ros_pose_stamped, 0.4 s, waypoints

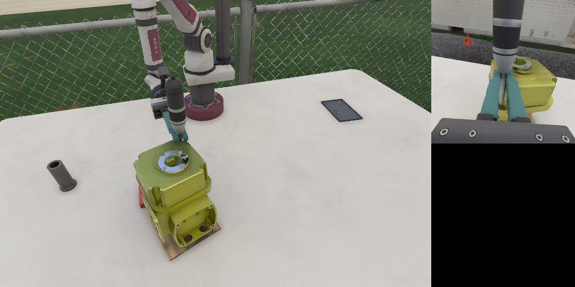R 417 -121 206, 98 15 -14, 15 -99 1, 10. Camera 866 -125 561, -74 15 -65, 22 97 -4
pose: {position: {x: 0.4166, y: -0.1212, z: 0.2060}, orientation: {x: -0.754, y: -0.060, z: -0.652, w: 0.047}}
gripper: {position: 0.0099}

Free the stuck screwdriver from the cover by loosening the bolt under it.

pose: {position: {x: 0.4172, y: -0.1209, z: 0.2065}, orientation: {x: -0.754, y: -0.057, z: -0.653, w: 0.050}}
gripper: {position: 0.0000}
